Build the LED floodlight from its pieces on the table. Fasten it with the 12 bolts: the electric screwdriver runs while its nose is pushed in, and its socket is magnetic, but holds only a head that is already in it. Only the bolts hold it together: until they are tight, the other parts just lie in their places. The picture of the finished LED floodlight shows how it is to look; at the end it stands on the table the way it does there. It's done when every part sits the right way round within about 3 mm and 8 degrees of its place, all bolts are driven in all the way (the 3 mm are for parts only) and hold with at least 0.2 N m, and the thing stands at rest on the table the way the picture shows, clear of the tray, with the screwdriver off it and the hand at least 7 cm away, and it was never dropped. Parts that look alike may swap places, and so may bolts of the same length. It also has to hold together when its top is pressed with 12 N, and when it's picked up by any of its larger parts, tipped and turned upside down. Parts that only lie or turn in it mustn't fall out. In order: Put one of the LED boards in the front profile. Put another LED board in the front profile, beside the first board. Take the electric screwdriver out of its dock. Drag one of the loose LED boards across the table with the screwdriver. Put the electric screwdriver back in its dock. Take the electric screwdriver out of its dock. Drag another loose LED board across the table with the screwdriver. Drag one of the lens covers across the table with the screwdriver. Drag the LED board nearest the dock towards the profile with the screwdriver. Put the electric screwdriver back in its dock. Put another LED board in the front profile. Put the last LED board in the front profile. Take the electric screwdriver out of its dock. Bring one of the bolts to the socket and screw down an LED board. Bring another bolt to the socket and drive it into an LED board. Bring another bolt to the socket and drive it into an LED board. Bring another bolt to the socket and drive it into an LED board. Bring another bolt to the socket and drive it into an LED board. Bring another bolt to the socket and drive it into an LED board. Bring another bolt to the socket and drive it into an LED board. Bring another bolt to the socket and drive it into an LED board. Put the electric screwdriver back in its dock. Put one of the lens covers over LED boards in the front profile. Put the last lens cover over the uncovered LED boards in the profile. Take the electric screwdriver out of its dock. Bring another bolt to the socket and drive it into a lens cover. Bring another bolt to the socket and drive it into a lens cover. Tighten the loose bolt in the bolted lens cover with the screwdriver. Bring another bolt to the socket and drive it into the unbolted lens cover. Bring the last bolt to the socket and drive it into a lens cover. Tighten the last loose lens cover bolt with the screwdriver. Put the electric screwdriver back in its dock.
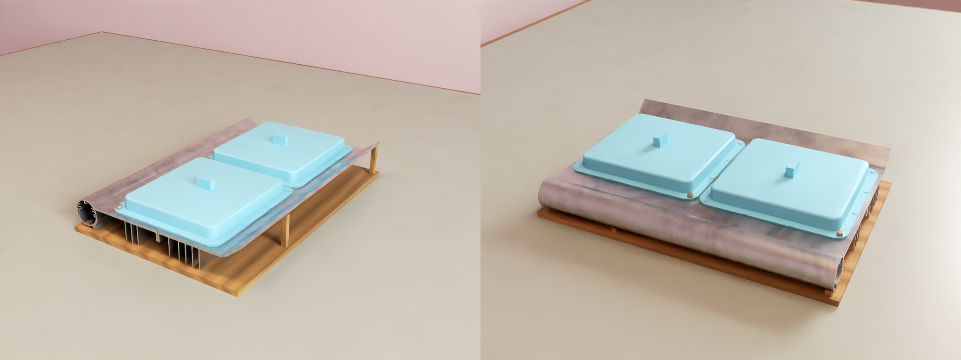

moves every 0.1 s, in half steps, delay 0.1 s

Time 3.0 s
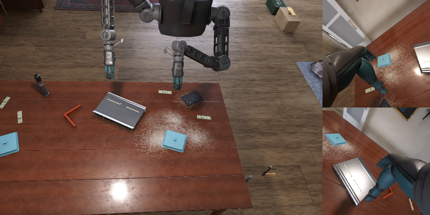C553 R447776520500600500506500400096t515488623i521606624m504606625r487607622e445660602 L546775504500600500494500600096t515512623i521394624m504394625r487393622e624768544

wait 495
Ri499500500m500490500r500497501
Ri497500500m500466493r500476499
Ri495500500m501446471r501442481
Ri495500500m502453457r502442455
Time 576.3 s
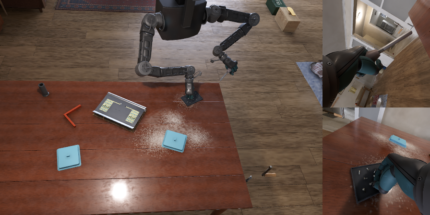C553 R591855537527596496484500401000t518539605i519552607m506544567r490542559e495791543 L674825581563574476470552580000t536439604i519466572m505466571r491470566e699757661

Rt500497500i500503500
Rt500495500i499505500 Lm500489484
Rt500497500i499506500m500500502r500499502 Li502490485
Rt500498501m500501503r500499505
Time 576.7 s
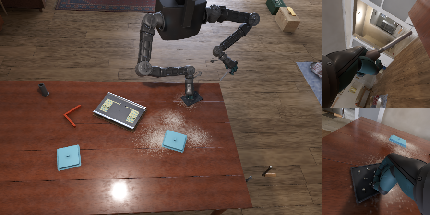C553 R591854537527596496484500401001t518535605i519557607m506544567r490542559e495791543 L674825581563574476470552580000t536439604i519466572m505466571r491470566e699757661

Ri500503501m500501504r500499505
Rm500500502r500499504
Rm500500502
Rm500500502r500500502
R500498500
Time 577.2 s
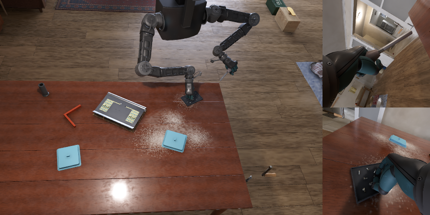C553 R591854537527596496484500401003t518534606i519560608m506545572r490540565e495791543 L674825581563574476470552580000t536439604i519466572m505466571r491470566e699757661

R500492500m500500502
R500484500
R500478500m500499501 Lm501488485
R500482500m500499501
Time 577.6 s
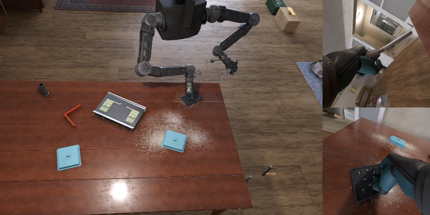C553 R591851537527596496484500401003t518534606i519560608m506544573r490540566e495790543 L674825581563574476470552580000t536439604i519466572m505466571r491470566e699757661

hold
R501498502
hold
hold
hold
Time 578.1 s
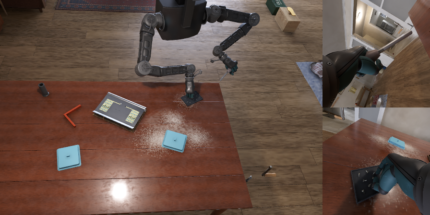C553 R591850537527596496484500401003t518534606i519560608m506544574r490540566e495790543 L674825581563574476470552580000t536439604i519466572m506466571r491470566e699757661

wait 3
R502498499
R499486498
R496472497e497484490
R483460493500498509500
R465456490503496519500
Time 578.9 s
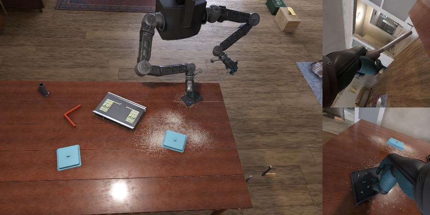C553 R591846537526596496484500401003t518534606i519560608m506544574r490540566e495789542 L674825581563574476470552580000t536439604i519466572m506466571r491470566e699757661

R446456484505496527500 Lr500487488
R432458480505500531500
R439466483504502528500e481468485
R455474488502504521500
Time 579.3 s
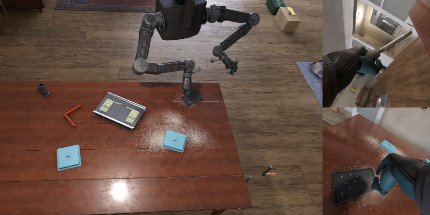C553 R576836533505600500485500401003t518534606i519560608m506544574r490540566e489780538 L674826581563574476470552580000t536439604i519466572m506466571r492470566e699757662

R474486494 Lr499487487
hold
R500500500501500502500
hold
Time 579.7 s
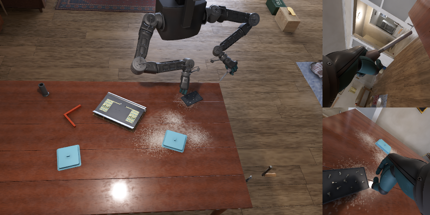C553 R573835533500600500484500401003t518534606i519560608m506544574r490540566e488779537 L674825581563574476470552580000t536439604i519466572m506466571r492470566e699757662

Lr498487487
R500500500
Lm500488486
hold
hold
Li502490485
hold
hold
hold
hold
Lm500489485
hold
hold
hold
hold
hold
hold
hold
hold
hold
hold
hold
Lr499487487
Lm501489485
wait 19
R498500496 Lm500489484
R488498482498508496500e488490499
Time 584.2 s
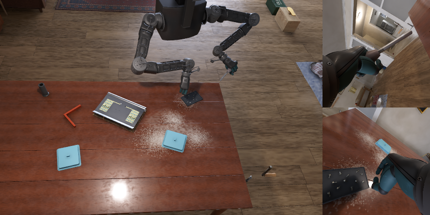C553 R573835532500600501484501401003t518534606i519560608m506544574r490540566e488779537 L674825581563574476470552580000t536439604i520466572m506466571r491470566e699757662

R468496454496522493500e470480498
R441490420493538488500e450468500
R418484399490552482500e431458503
R404476390489558479500e424452507
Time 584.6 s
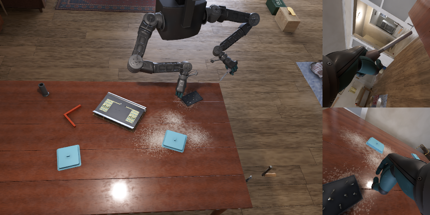C553 R561833517508600495458499409003t518534606i519560608m506544574r490540566e478772537 L674825581563574476470552580000t536439604i520466572m505466571r491470566e699757661

R401472397486556478500e425454513
R410470414487548480500e436462516
R434476440490536485500
R466488471493520492500 Lm500488485
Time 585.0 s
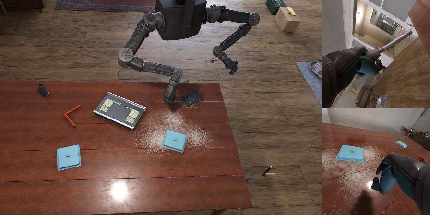C553 R544827499518597482431500428003t518534606i519560608m506544574r490540566e467765540 L674826581563574476470552580000t536439604i520466572m505466571r491470566e699757662

R489496492
R500500500500500500500e501492497
hold
hold
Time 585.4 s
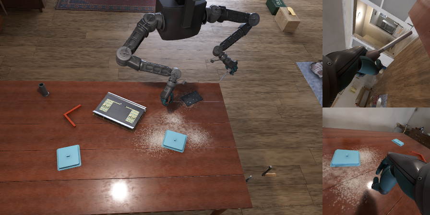C553 R542826497519596480427500431003t518534606i519560608m506544574r490540566e464764541 L674825581563574476470552580000t536439604i520466572m505466571r491470566e699757662

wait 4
Lm501488485
hold
R503500501501498502500
R508504507505488509500
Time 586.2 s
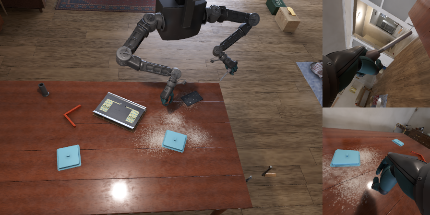C553 R542826497519596480427500431003t518534606i519560608m506544574r490540566e464764541 L674825581563574476470552580000t536439604i520466572m506466571r491470566e699757662

R515508515510474515500
R524514528518458524500 Lr500487488
R531516536523444533500
R535518540524436539500e533488482 Lr499487488
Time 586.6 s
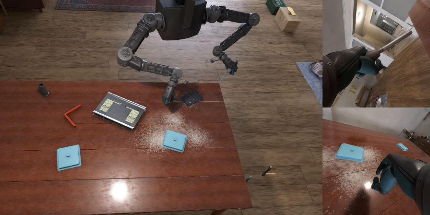C553 R545829502508599493446498416003t518534606i519560608m506544574r490540566e468763538 L674825581563574476470552580000t536439604i520466572m506466571r492470566e699757662

R534518541524432539500
R528518539524432539500
R523518538522432540500e534488484
R519510535521432539500
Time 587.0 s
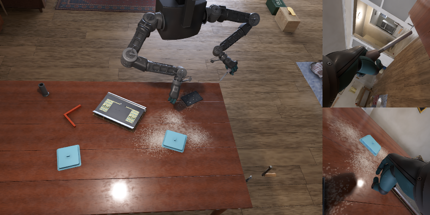C553 R551833511478597507493505400003t518534606i519560608m506544574r490540566e476761535 L674825581563574476470552580000t536439604i520466572m506466571r491470566e699757661

R518506533521432539500
R515506533519432540500e538482486
R516508530519430540500
R515506528519430540500 Lm500488485
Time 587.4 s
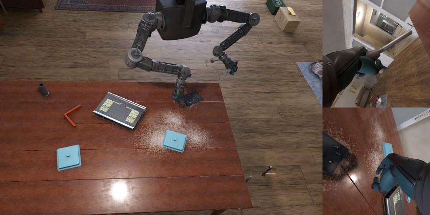C553 R553834518447585501538524411003t518534606i519560608m506544574r490540566e483757532 L674825581563574476470552580000t536439604i520466572m506466571r491470566e699757661

R513502525519430540500
R511500521517432541500e540476490
R511498517517432541500
R515498515516430539500
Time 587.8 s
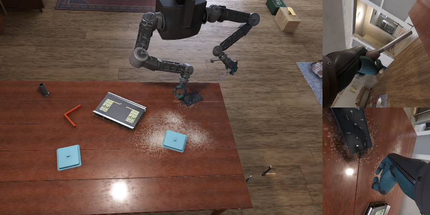C553 R555834522429567478566551444003t518534606i519560608m506544574r490540566e492753530 L674825581563574476470552580000t536439604i520466572m505466571r491470566e699756661

R515500515516430539500
R514500513515430540500e543478495 Lr498487487
R515498510516430542500
R517496511516430542500
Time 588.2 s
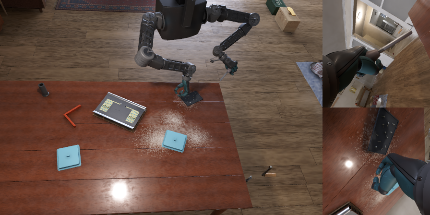C553 R558833524430552451567572482003t518534606i519560608m506544574r490540566e498750529 L674826581563574476470552580000t536439604i520466572m505466571r491470566e699757661

R519496510515432540500
R519500510515432540500
R520500507516430542500e542476502
R522502506514430542500 Lm500488486
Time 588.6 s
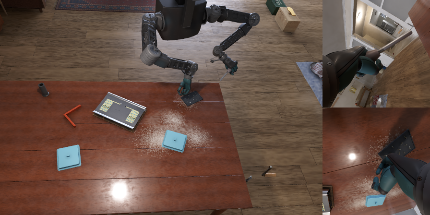C553 R563832525452539421536590524003t518534606i519560608m506544574r490540566e509744529 L674825581563574476470552580000t536439604i520466572m505466571r491470566e699757661

R523500508513430541500
R525504512516432542500
R525504512516432542500e531496506 Lr499487487
R526504511514432542500e515516503
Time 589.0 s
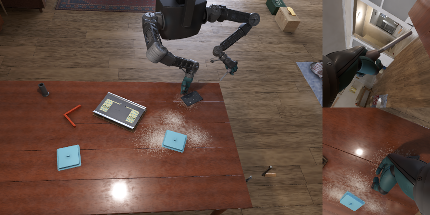C553 R569833527485539409489591540003t518534606i519560608m506544574r490540566e517741530 L674825581563574476470552580000t536439604i520466572m505466571r491470566e699757661

R524506514514432542500e504532500 Le500500504
R523508517514432542500e503538501
R525510516512432543500e504538503
R523516517513432545500e502544504 Le500502500
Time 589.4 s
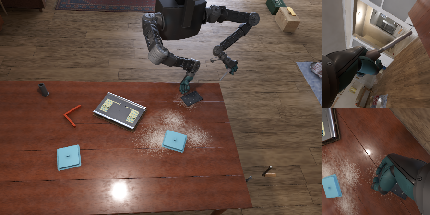C553 R575834530514547413448578534003t518534606i519560608m506544574r490540566e518746530 L674825581563574476470552580000t536439604i520466572m505466571r491470566e699757662

R521514518515432544500e506528503
R518516520516432546500e508522502 Lm501489485
R516512521514432547500
R512516523514434547500e516510505
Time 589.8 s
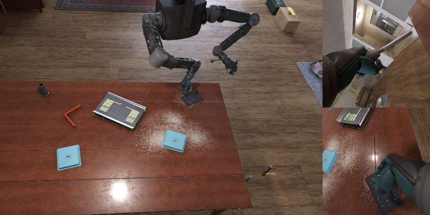C553 R581839535536567435413548501003t518534606i519560608m506544574r490540566e521753531 L674826581563574476470552580000t536439604i520466572m506466571r491470566e699758662

R510514522514434547500e514506504
R503518523517436548500
R502518520515436549500
R499516519515438549500
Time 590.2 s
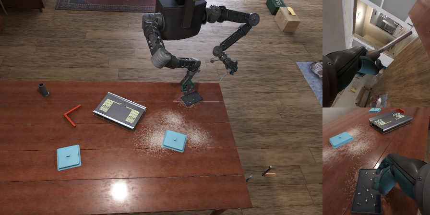C553 R582843541534586462410518460003t518534606i519560608m506544574r490540566e525752532 L674826581563574476470552580000t536439604i520466572m506466571r491470566e699757662

R496518518515444544500
R496526514510462531500
R499530507506482515500
R499520503503494505500
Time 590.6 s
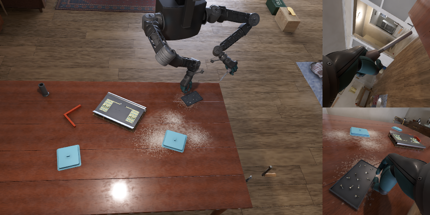C553 R581847545520596479426501433003t518534606i519560608m506544574r490540566e530750533 L674825581563574476470552580000t536439604i520466572m506466571r491470566e699757662

R500508500 Lm500489485
Lr500487487
hold
hold
